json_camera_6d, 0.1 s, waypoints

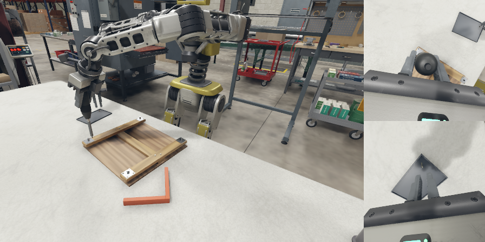R -449 -87 1016, -1 88 47, 90 -19 38, 13. L -354 -70 677, -44 70 56, 35 -44 83, 36. Base. Camera 481, 4 -87 -48
{"right": {"position": [-0.449, -0.087, 1.016], "rotation": [-0.429, -0.426, 0.796, 0.903, -0.193, 0.383], "gripper": 0.013}, "left": {"position": [-0.354, -0.070, 0.677], "rotation": [-0.827, -0.561, 0.045, 0.345, -0.443, 0.827], "gripper": 0.036}, "base": [0.000, 0.000, 0.000]}

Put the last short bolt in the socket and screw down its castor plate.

{"right": {"position": [-0.454, -0.072, 1.031], "rotation": [-0.415, -0.453, 0.789, 0.909, -0.168, 0.382], "gripper": 0.013}, "left": {"position": [-0.353, -0.071, 0.677], "rotation": [-0.827, -0.561, 0.044, 0.345, -0.444, 0.827], "gripper": 0.026}, "base": [-0.001, 0.000, 0.000]}
